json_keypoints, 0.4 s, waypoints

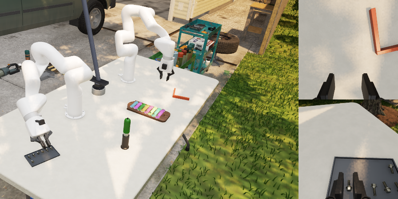R 162 -678 42, 83 -26 -50, -30 -95 0, 15. L 390 301 150, 0 0 -100, 100 4 0, 45. Camera 1058 -1475 1010, -35 80 -49, 88 46 12
{"right": {"points": [62.9, -647.2, 102.5, 167.2, -661.7, 42.4, 156.8, -695.1, 42.5]}, "left": {"points": [389.7, 301.5, 269.7, 421.9, 302.7, 149.7, 357.3, 300.0, 149.7]}}

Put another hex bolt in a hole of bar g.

{"right": {"points": [64.5, -649.8, 89.4, 168.9, -663.4, 29.3, 158.7, -696.9, 29.4]}, "left": {"points": [389.6, 301.5, 269.7, 421.9, 302.9, 149.7, 357.3, 300.1, 149.7]}}
